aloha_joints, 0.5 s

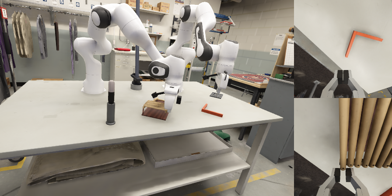R joints 9 43 27 103 -27 40 -3, 600 4 69, 1 1 -100, -80 60 0, 10. L joints 21 13 -17 129 6 39 52, 598 321 171, 0 0 -100, -80 61 0, 1. Camera 1292 -425 406, -87 36 -33, 35 93 10
[0.371, 0.222, -0.299, 2.253, 0.110, 0.679, 0.914, 0.02, 0.161, 0.747, 0.464, 1.791, -0.479, 0.705, -0.052, 0.13]

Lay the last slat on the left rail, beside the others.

[0.372, 0.222, -0.299, 2.253, 0.107, 0.678, 0.917, 0.07, 0.162, 0.747, 0.463, 1.792, -0.480, 0.702, -0.051, 0.32]
